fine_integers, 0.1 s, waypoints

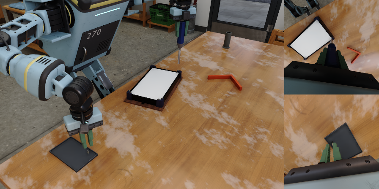R 498 -481 54, 0 0 -100, -41 -91 0, 11. L 471 182 245, 1 -1 -100, 61 79 0, 30. Base. Camera 1008 -854 645, -50 67 -55, 80 60 0
49780,-48075,5421,-30714,6538,-46,1058,47068,18171,24522,10027,29666,-41,2973,0,0,0

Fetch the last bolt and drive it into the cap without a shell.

49779,-48075,5221,-30754,6368,-15,1058,47068,18208,24579,10022,29661,-37,0,0,-30,0
